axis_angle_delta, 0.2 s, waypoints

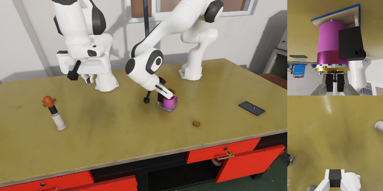R 501 -367 291, 0 0 -100, -28 -96 0, 0. L 420 -11 128, -26 64 -73, -93 -38 0, 6. Camera 1067 -222 563, -82 12 -56, 18 98 -4

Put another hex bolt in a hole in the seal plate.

right position: 0.0 0.0 0.0; gripper: 0.0
left position: 0.0 0.0 -0.3; rotation: -0.68 0.17 0.71 0.4; gripper: 0.4
